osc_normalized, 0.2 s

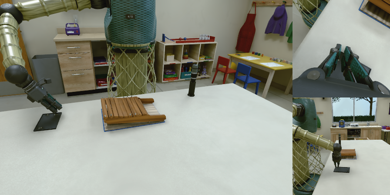R 625 -397 48, -19 49 -85, 92 39 2, 12. Base. Camera 1463 4 517, -89 8 -45, 8 100 2

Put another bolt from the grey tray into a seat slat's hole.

[0.005, -0.017, -0.024, 0.176, 0.066, -0.003, 0.78, 0.000, 0.000, 0.000]
